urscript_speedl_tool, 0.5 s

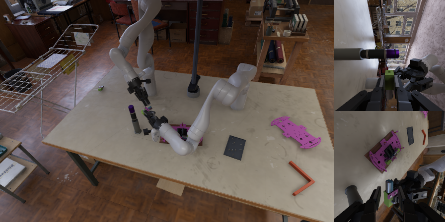R -180 723 834, 44 74 -50, 49 -67 -56, 37. L -171 757 762, -65 -2 76, 2 -100 -1, 18. Camera 1712, -6 69 72, 100 8 0

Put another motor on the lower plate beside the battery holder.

speedl(in_tool([0.068, -0.097, -0.068, 0.11, 0.41, -0.41]), a=5) # right
rq_move(145) # right
speedl(in_tool([-0.029, -0.005, -0.036, 0.17, -0.05, -0.26]), a=5) # left
rq_move(229) # left
